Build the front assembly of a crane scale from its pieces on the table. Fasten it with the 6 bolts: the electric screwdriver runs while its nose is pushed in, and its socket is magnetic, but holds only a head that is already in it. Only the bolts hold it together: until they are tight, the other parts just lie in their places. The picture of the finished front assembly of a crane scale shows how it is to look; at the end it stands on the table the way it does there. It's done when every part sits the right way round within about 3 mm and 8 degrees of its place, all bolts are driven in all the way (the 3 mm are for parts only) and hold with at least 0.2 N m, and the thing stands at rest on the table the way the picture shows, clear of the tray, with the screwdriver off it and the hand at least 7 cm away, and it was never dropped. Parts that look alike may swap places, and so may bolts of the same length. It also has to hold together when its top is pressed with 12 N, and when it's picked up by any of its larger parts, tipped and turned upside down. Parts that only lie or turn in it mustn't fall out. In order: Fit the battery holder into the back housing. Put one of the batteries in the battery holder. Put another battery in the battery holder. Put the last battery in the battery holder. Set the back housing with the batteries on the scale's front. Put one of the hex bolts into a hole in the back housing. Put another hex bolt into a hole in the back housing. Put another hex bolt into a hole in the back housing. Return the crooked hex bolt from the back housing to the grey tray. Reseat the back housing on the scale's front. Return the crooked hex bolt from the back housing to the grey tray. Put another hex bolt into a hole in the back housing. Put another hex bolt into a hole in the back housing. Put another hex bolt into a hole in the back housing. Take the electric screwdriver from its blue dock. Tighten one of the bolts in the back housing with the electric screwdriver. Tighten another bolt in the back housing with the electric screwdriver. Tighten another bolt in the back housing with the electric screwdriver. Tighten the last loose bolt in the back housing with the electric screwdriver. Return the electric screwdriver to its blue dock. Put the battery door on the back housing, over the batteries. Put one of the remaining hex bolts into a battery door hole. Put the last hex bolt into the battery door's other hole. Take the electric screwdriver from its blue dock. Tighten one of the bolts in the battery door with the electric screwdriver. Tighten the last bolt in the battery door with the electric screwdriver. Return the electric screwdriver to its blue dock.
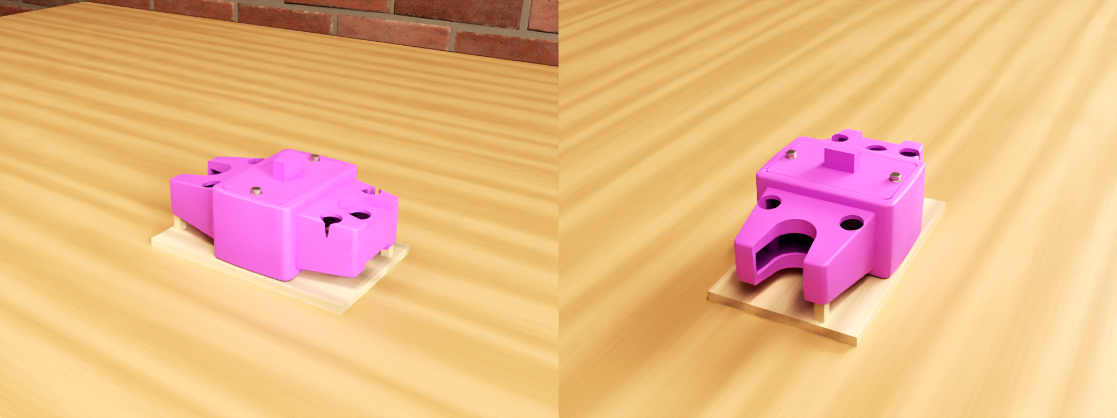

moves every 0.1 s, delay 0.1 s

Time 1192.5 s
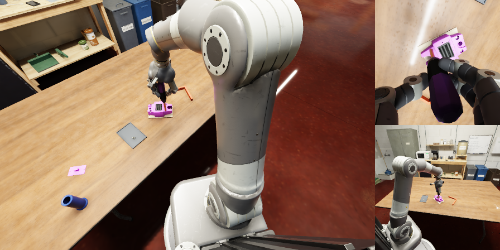C556 R468636395490598515410484541022t500477673i530510675m500522679r470599675e519529303

hold
hold
hold
hold
R501505500499500500500
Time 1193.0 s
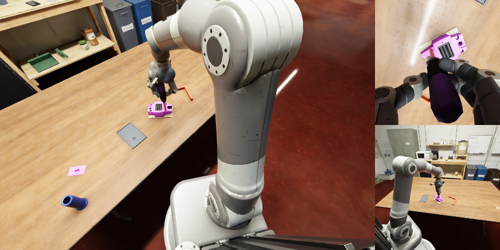C556 R468636395490598515410484541022t500477673i530510675m500522679r470599675e519529303

R501507500499499500500
R501508500
R500508500
R500509500m500475490
hold
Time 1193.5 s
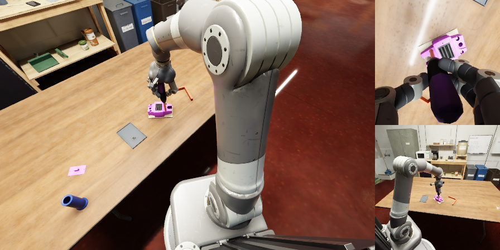C556 R468637395489598514410484540022t500477673i530510675m500522679r470599675e519530304

R501510499t500519493i500488495
hold
hold
R500510500
hold
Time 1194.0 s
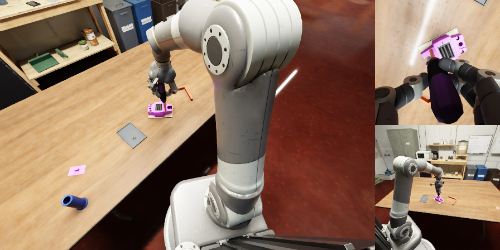C556 R468637395489598515410484540022t500477673i530510674m500522679r470599675e519530304

hold
hold
hold
hold
hold
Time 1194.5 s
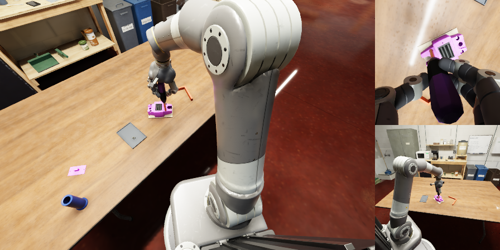C556 R468637395489598515410484541022t500477673i530510674m500522679r470599675e519530304

Re503502505
hold
hold
hold
hold
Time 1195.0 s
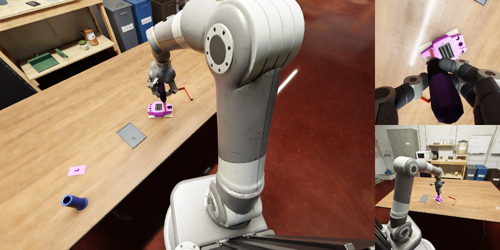C556 R468636395489598515410484540022t500477673i530510674m500522679r470599675e520530305

hold
hold
hold
hold
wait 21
R501513500
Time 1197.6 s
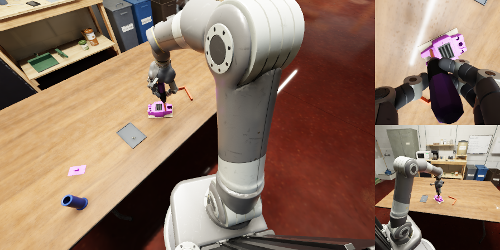C556 R468636395489598515410484540022t500477673i530510674m500522679r470599675e520530305

R501517501500499500500
hold
R501517500499499499500
R500517500499495498500
R500517500499490498500
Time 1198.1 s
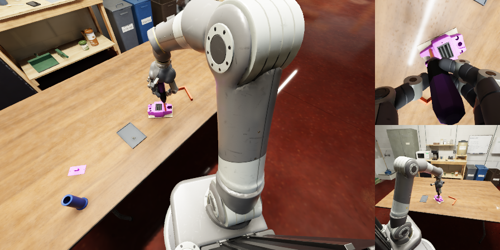C556 R468637396488598514408484537021t500478672i530511674m500523679r470599675e520530306

R501517500499492499500
Rm500474490
hold
hold
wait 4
R500504499500500499500
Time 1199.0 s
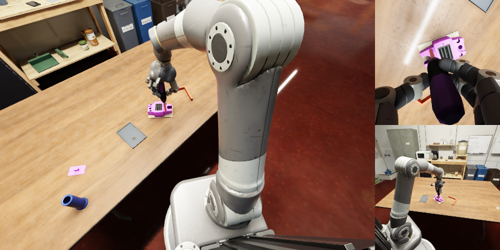C556 R468637396487598513406483530021t500478672i530511674m500523679r470599675e521530306

R502454498502500499500
R502413496504500500500
R501458496502500500500t500520491i500489495m500476490
R499535502497500499500t500521491
R496549511
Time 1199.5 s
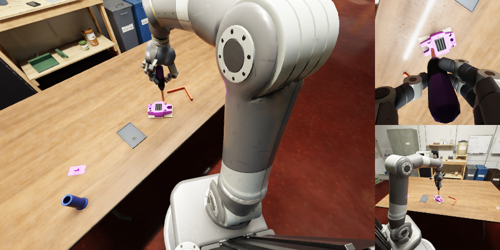C555 R468620395487598515406483530022t500476673i530510675m500522679r470599675e522528302

R497517510499499500500
R499498506
R499499506
R499501504
hold
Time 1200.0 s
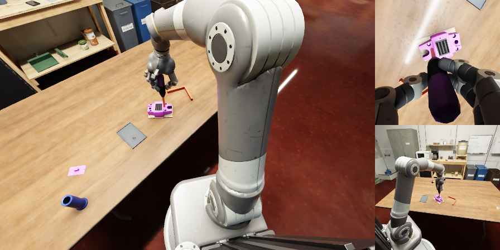C556 R467629399488598513406484529022t500476673i530510675m500522679r470599675e521530305

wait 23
Rm500477491
hold
hold
hold
hold
hold
hold
hold
hold
hold
hold
hold
hold
hold
hold
hold
hold
hold
hold
hold
Rt500522490
hold
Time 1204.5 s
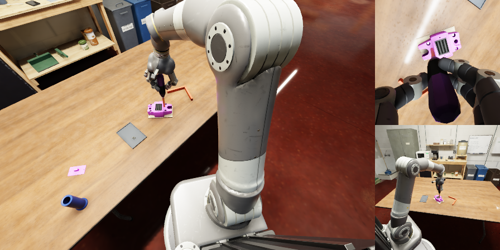C556 R467629399488598513406484529022t500476673i530510675m500522679r470599675e521530306

hold
Rt500521491
hold
hold
hold
hold
hold
hold
hold
hold
hold
hold
hold
hold
hold
hold
hold
hold
hold
hold
hold
hold
hold
hold
hold
hold
hold
hold
hold
hold
hold
hold
hold
hold
hold
Rt500522490
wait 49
Rm500478492
hold
hold
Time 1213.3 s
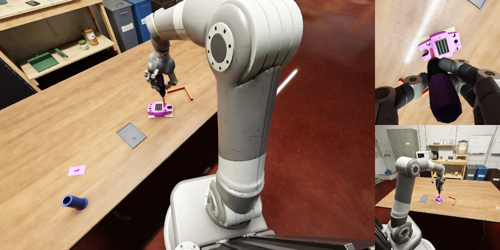C556 R467629399488598513406484529022t500477673i530510675m500522679r470599675e521530306

Rm500477491
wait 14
R498496496
R492492489
R486487479
R480483470500500499500
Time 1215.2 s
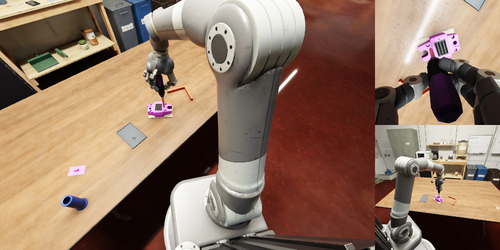C556 R464627395488598513406484529022t500477673i530510675m500522679r470599675e521529302

R477482464
R474484461
R474487460
R475488460
R476488459
